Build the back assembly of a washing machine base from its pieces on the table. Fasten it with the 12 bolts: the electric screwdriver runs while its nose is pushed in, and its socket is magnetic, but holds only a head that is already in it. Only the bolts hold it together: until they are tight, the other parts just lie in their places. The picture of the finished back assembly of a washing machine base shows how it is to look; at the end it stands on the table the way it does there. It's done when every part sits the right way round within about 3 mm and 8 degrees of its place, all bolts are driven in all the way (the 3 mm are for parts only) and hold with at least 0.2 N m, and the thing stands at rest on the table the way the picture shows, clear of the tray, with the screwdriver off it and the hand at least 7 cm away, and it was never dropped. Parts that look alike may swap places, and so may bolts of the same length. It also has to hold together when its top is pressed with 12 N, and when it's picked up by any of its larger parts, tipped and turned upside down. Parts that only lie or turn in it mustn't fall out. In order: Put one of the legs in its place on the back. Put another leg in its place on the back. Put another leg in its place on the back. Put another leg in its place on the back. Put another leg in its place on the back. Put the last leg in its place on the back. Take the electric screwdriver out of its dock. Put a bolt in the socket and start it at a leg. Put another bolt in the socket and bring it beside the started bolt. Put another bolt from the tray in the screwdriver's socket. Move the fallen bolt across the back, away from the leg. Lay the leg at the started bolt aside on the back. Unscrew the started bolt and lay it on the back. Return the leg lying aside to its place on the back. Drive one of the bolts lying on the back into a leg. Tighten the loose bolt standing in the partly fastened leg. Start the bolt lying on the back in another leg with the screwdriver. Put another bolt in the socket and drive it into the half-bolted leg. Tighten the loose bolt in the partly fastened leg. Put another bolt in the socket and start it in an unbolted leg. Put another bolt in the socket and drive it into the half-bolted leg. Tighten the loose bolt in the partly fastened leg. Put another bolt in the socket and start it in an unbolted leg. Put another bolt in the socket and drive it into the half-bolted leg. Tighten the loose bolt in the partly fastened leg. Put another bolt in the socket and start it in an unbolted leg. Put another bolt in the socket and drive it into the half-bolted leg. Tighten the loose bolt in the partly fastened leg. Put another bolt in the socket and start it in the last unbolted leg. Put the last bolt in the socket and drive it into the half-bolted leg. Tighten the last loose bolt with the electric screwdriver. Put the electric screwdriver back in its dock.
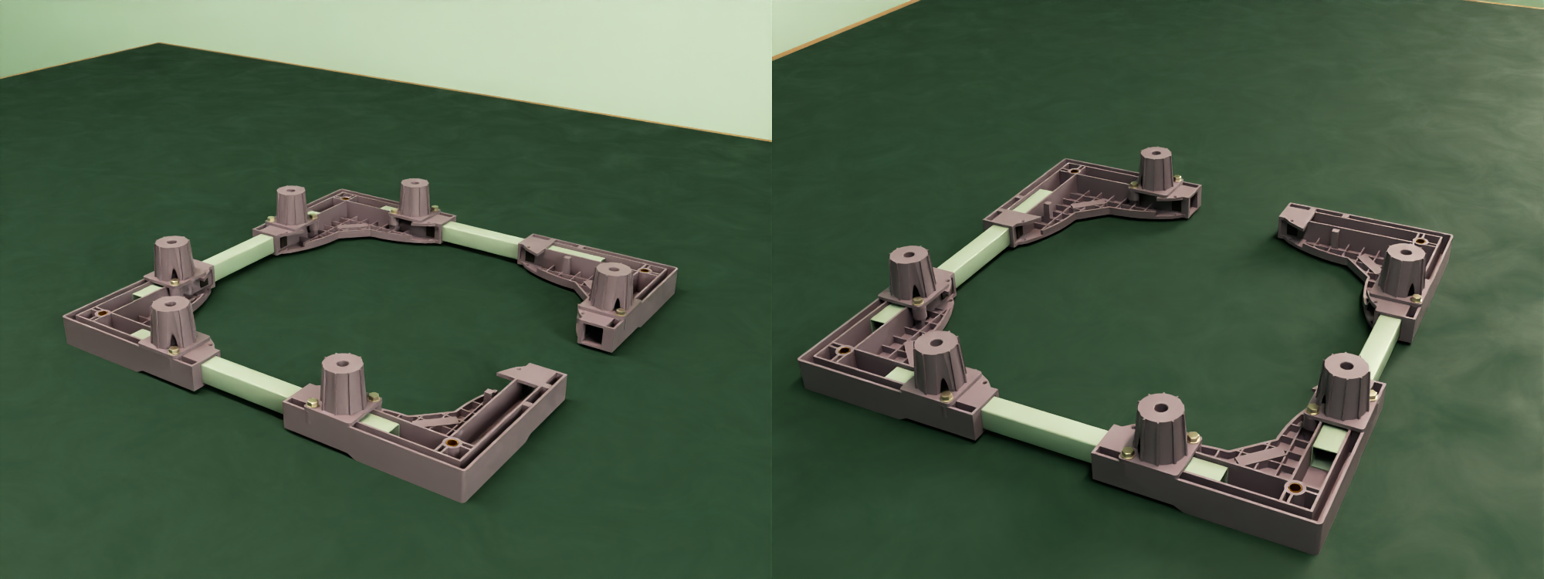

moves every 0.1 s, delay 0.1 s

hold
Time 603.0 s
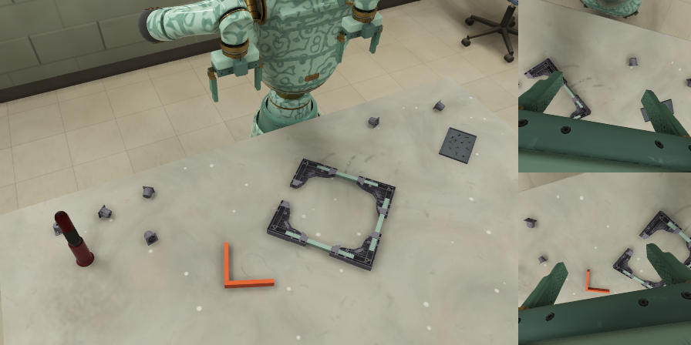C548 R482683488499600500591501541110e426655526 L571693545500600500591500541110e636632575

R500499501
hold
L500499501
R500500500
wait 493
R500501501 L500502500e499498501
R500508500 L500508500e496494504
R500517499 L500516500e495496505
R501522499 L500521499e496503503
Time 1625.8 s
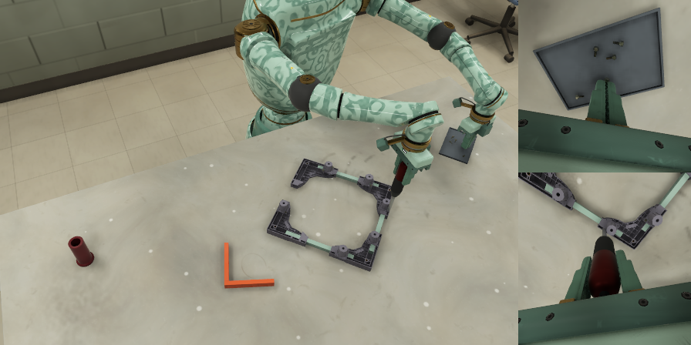C548 R594726451500600500464500593031e527676479 L674765520499600500586501551001e652701589

L500480500
L500484500
L500490501
L500495501
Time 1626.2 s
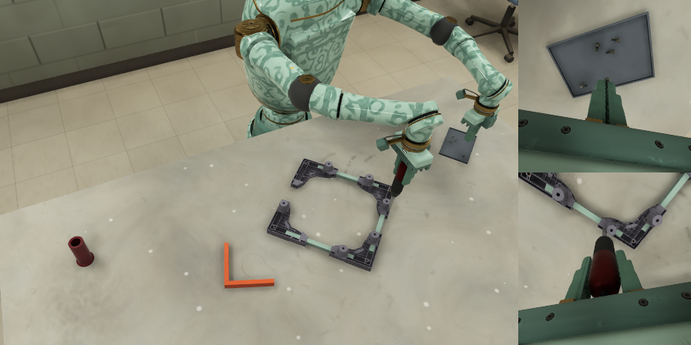C548 R594726451500600500464500593031e527676479 L674757520499600500586501551001e653697590

hold
hold
hold
hold
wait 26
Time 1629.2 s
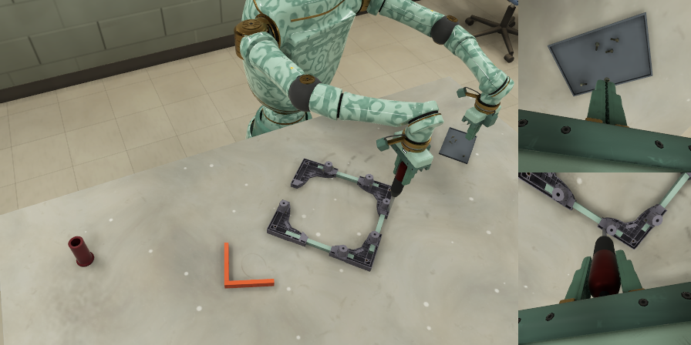C548 R594726451500600500464500593031e527676479 L674756520499600500586501551001e653697590

hold
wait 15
L497498501499497500500
R499500501 L493497501498493502500
R497500499501500498500 L488496503496487505500e506497513
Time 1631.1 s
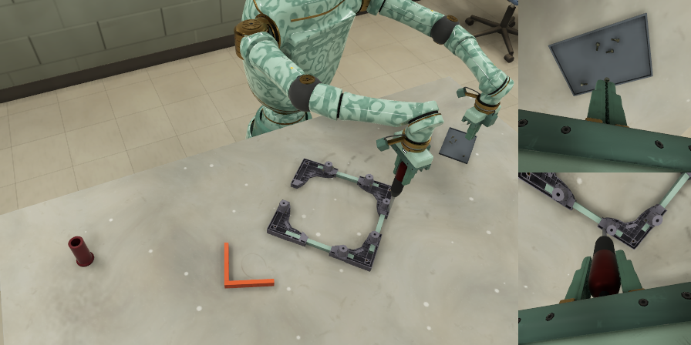C548 R594726451500600500464500593031e527675479 L673756520499600499585501552001e654696591

R493500496503500495500 L481495505494480508500
R489500493505500492500 L475493505492474511500
R487501491507500490500 L471492505492469515500
R486502490508500490500 L469491506493467517500
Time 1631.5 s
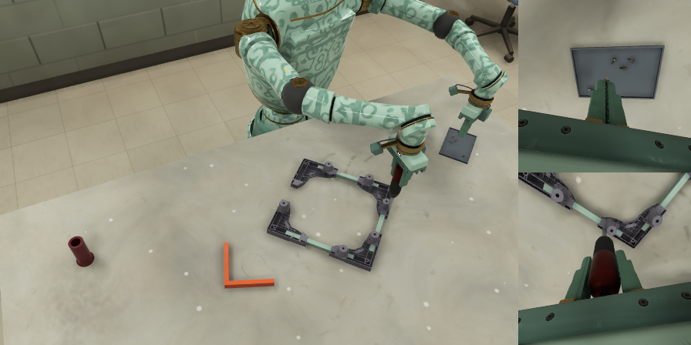C548 R591726449508600504464499593031e521677477 L666754522491599489566514573001e657696599

R487503491507500490500 L468491507494467519500
R487504491507500489500 L469490507495468520500
R487504491508500489500 L469490507496469522500
R488504492507500491500 L469490507497470523500
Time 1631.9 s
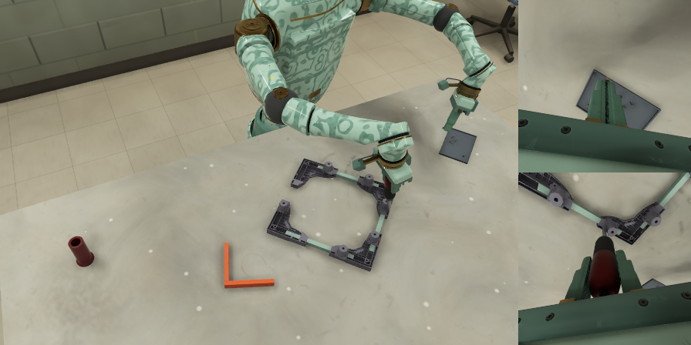C548 R585727445524596516463493593031e510682473 L652750525475592471517533593001e660697613

R491503494505500493500 L469490508499470525500
R494501497503500495500 L469489508500472526500
R496499499 L469489507501473527500
R498497500 L470490506502475527500
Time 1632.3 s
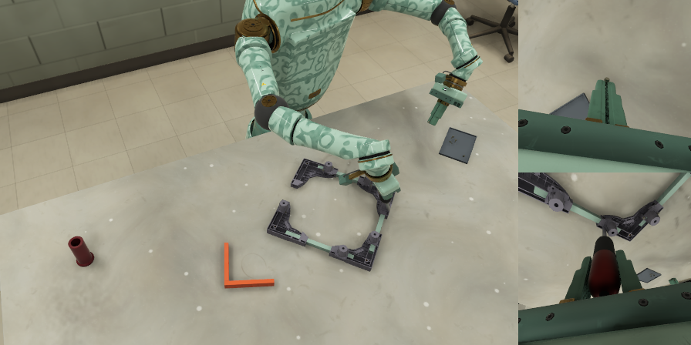C548 R581728442535590525462490592031e504686472 L639746528460580455464531588001e661699625

R498495499500500500500 L472491505502478526500
R499493499 L473494501502483523500
R499491500 L475498495502488517500
R500487502499500502500 L478502490501493510500
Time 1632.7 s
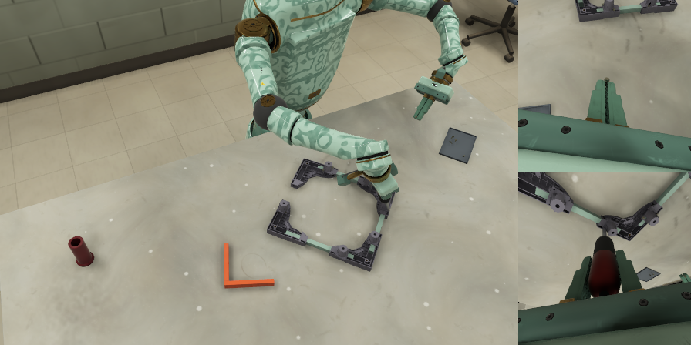C548 R580727441535590525462490592031e504685472 L626743530450565442429508570001e660701633

R502482503497500504500 L482506487500497504500
R504481504497500504500 L486507488
R502487504 L492505492
R502488507500499500500 L495503495
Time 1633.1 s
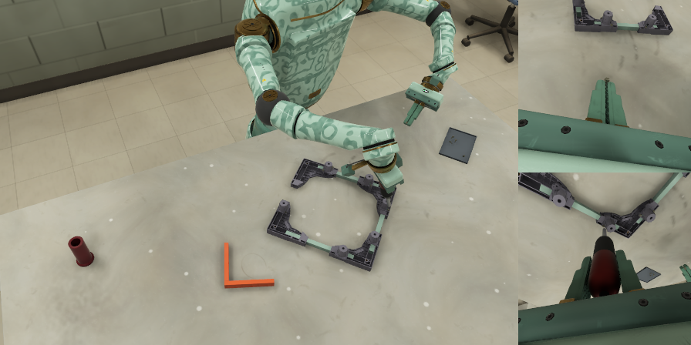C548 R581721442531593522462491592031e506681472 L618745525448560440424500565001e659704628

R503486514500497499500
R507483523500495499500
R510483532500494498500
R512485539499492498500
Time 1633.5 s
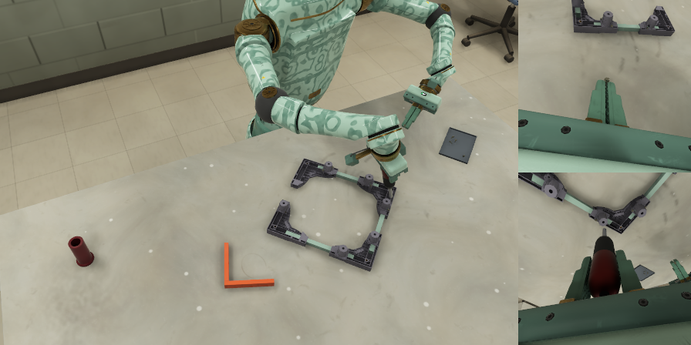C548 R583716448530593523459491591031e505679472 L616746523448560440424500565001e659705627

R513486542499491498500e499493500
R514486543500491498500
R515485544500491498500
R515486543500491498500
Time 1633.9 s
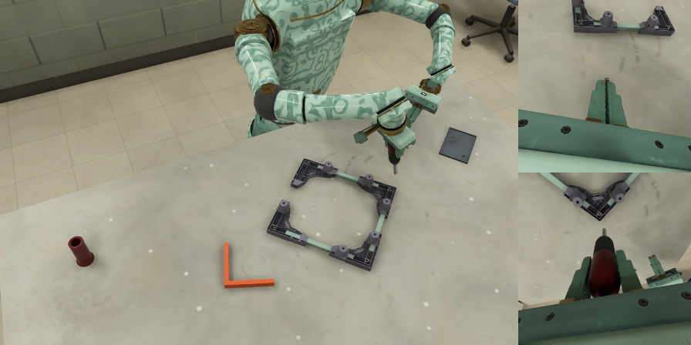C548 R589710465530592525447494585031e505676472 L617746523448560440424500565001e659705627

R514486541500491498500
R514486541500491497500
R513486541500491497500
R513486542500492498500
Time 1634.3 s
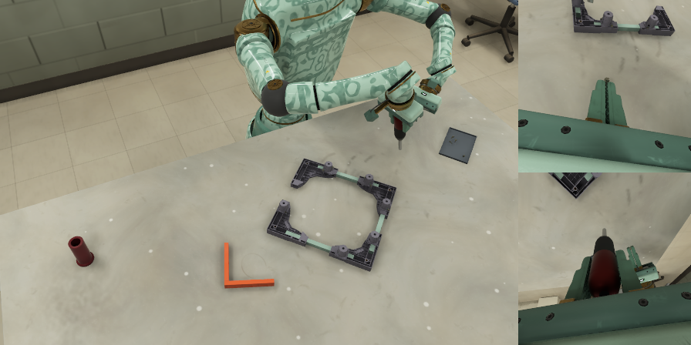C548 R595704484529591528436497577031e510674473 L617746523448560440424500565001e659705627

R514486541499492498500
R513490538499492498500
R512496532500494498500
R509503523500496498500
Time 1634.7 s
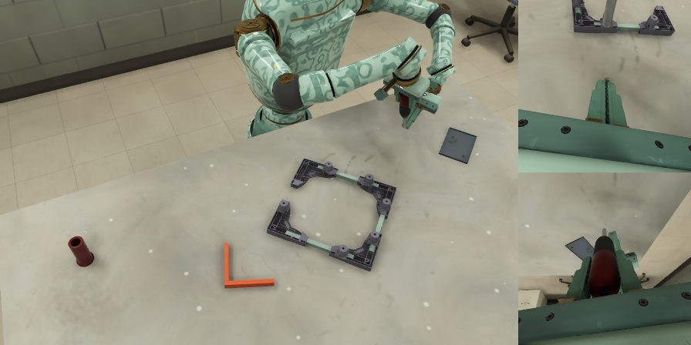C548 R601699501528591531427500569031e517671476 L617746523448560440424500565001e659705627

R506508515
R503509509
R502506505
R501503503
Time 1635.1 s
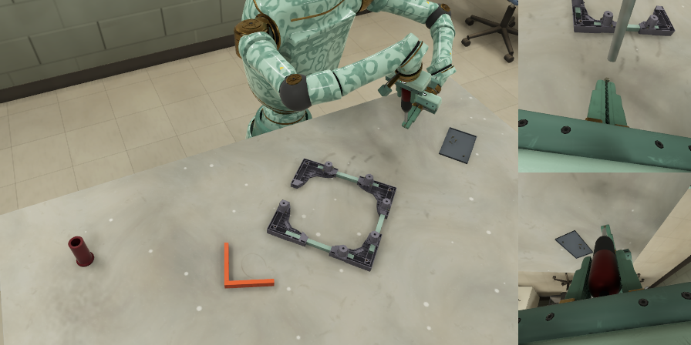C548 R605703509529591531425501566031e521673477 L617746523448560440424500565001e659705627

R500501501
hold
hold
hold
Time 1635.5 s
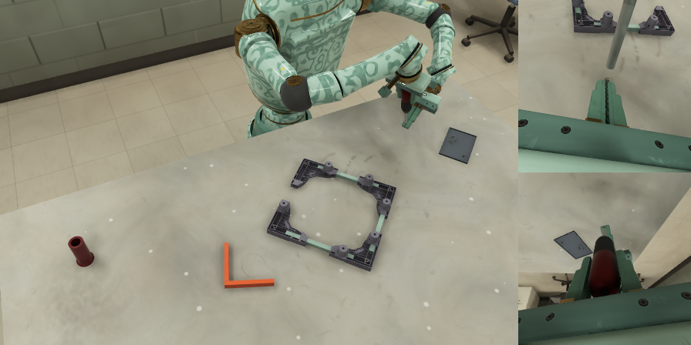C548 R605704509529591531425501566031e521674477 L617746523448560440424500565001e659705627

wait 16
R499499501
R499501501
R500503501
R500504501
R500504502
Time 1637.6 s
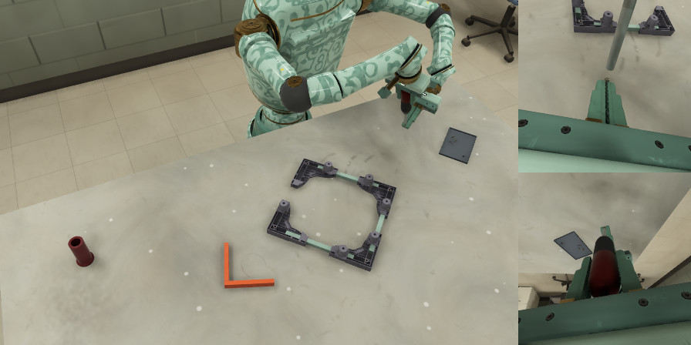C548 R605705509529591531425501566031e521675477 L617746523448560440424500565001e659705627

R500504502
R501503502 L500498501
R501502502
R500501502
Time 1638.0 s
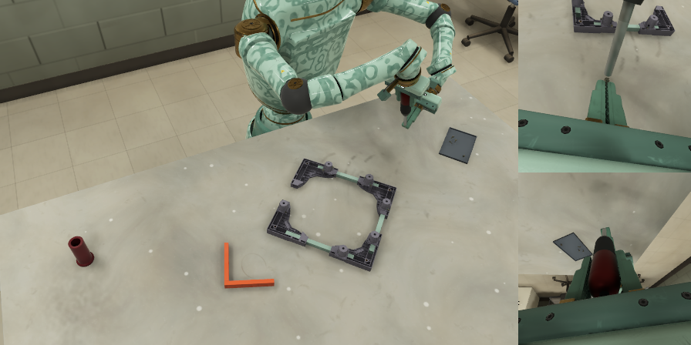C548 R606707510529591531425501566031e522676477 L617746523448560440424500565001e659705627

L499500500
R500500500
hold
R501499500
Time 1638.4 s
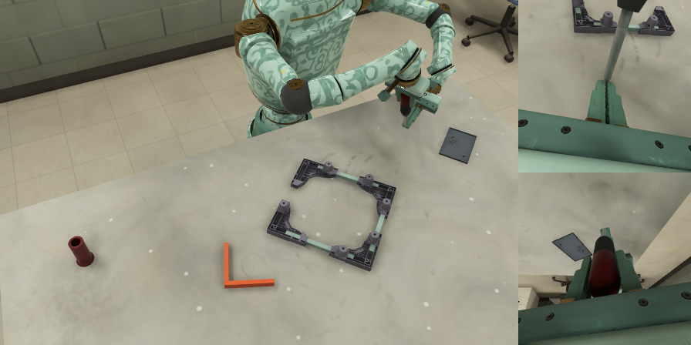C548 R606708510529591531425501566031e522676477 L617746523448560440424500565001e659705627

R500498501
R499498502500499499500
R498499502499496498500
R498500501498491497500
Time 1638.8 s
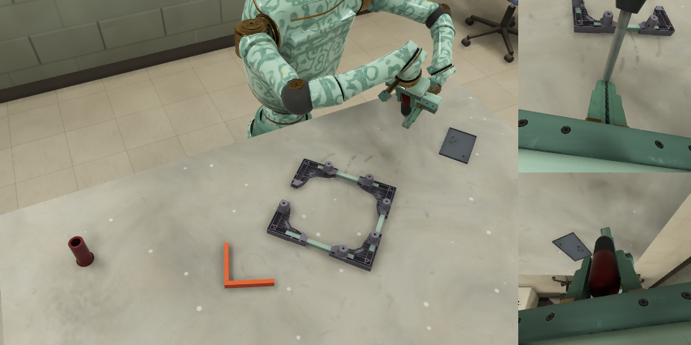C548 R606708510529590532424501565031e522677477 L617746523448560440424500565001e659705627

R499499500496484495500
R499499500493478492500
R499499501492475491500
R500498501492474491500
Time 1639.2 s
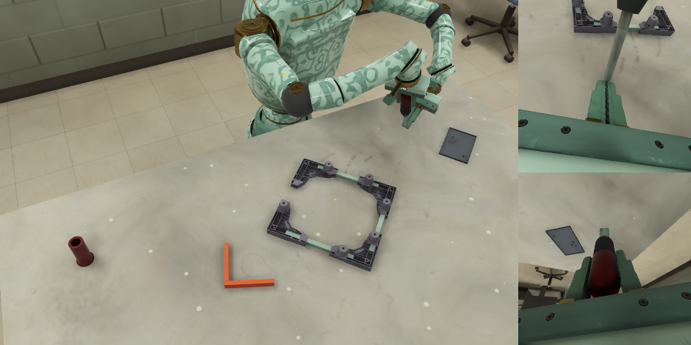C548 R606708510528590532412511546031e522679477 L617746523448561440424500565001e659705627

R500498502492473491500
R499499502492473490500
R499499501492473490500
R499499501492473491500
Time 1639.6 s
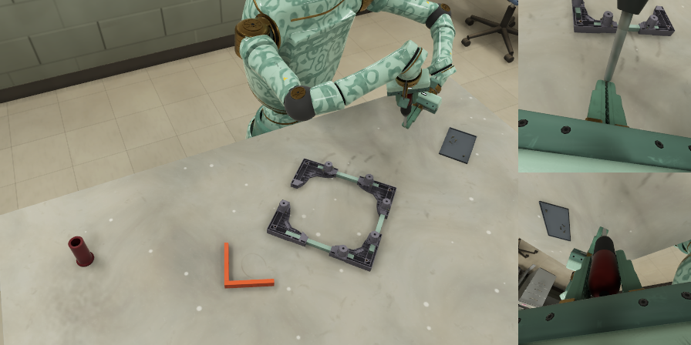C548 R606708511528590532404528505031e524683478 L617746523448561440424500565001e659705627

R499499501492473491500
R499499501492474491500
R499499501493474490500
R499499501492473490500
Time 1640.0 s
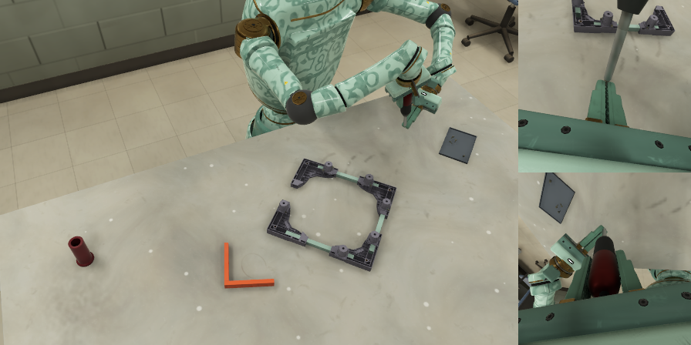C548 R606708511528591532416539463031e526687479 L617746523448561440424500565001e659705627

R500499501492473491500
R500499501492474491500
R500499501493476491500
R499500501494478492500
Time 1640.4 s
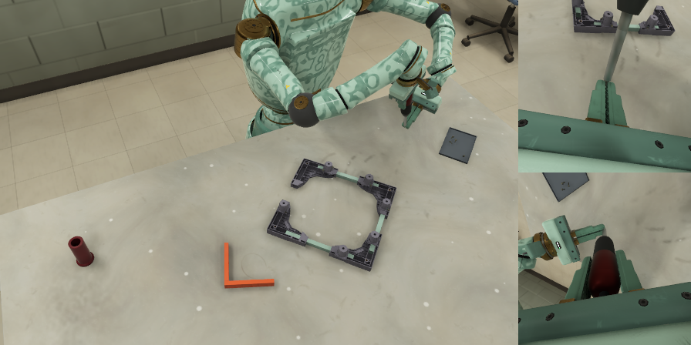C548 R606708511527591532444542429031e528691480 L617746523448561440424500565001e659705627

R499499501496483494500
R500499501497489496500
R500499501499494498500
hold
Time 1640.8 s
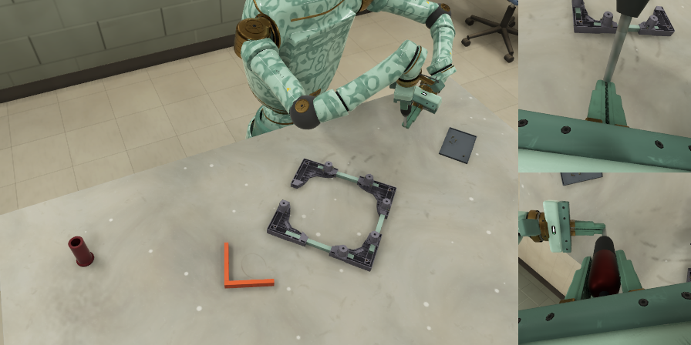C548 R606709511527591532468540414031e529693481 L617746523448560440424500565001e659705627

hold
R499498501
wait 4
R499497501
hold
hold
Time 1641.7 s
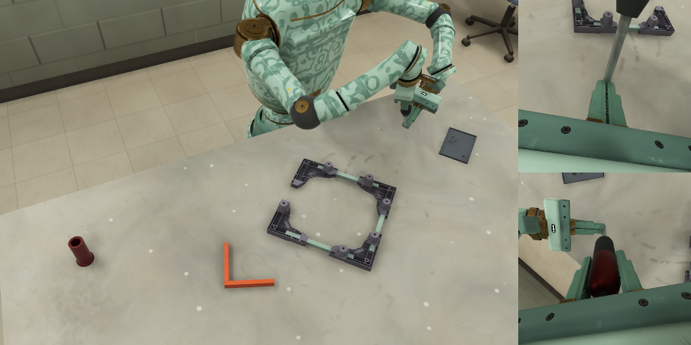C548 R606709511527591532470539413031e529693482 L617746523448560440424500565001e659705627

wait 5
R499498500
hold
hold
hold
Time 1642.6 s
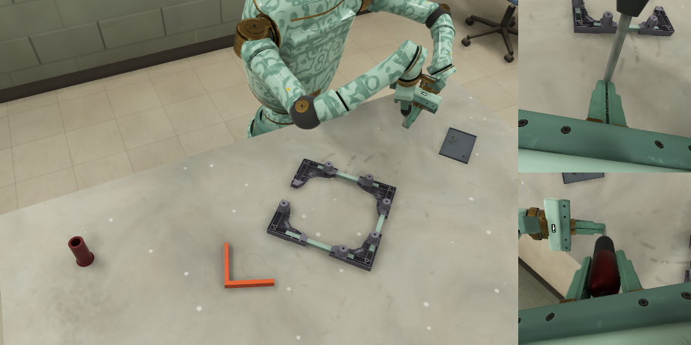C548 R606709510527591532470540413031e529693481 L617746523448560440424500565001e659705627

hold
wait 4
L499500500500500500540
L499500500500500500540
L499500501500500500527
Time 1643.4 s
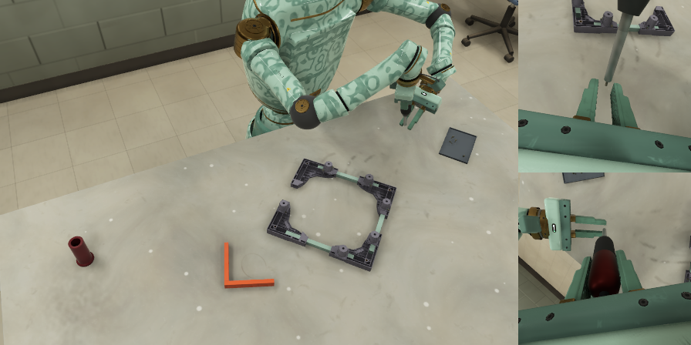C548 R606709510527591533470540413031e529693481 L617746523448560440424500565034e659705627

L500499501
hold
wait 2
R499496500 L501497502
R497492498 L504494505
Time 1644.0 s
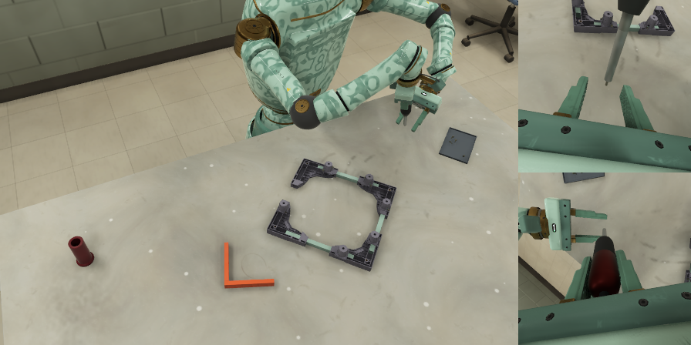C548 R606709510527591533470540413031e529693481 L617746523448560440424500565046e659705627

R495489492498499500500 L508491508500501498500
R493488486497496500500 L512490510500502496500
R492490478495493500500 L518493508499506491500
R490495470492490501500 L523497503499511486500
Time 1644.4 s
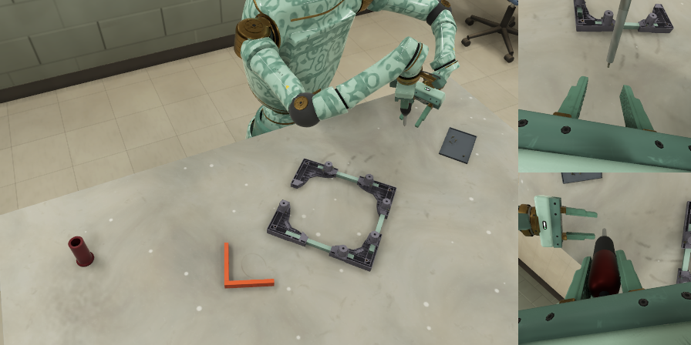C548 R604705507526591531473538412031e528690480 L620743526449562440425502566046e660702630

R489499465491487502500 L526504497499517480500e503491484
R489502464490486502500 L528510491499521475500
R488503463490485502500 L530514488499524473500
R488504463490485503500 L531515488500526473500
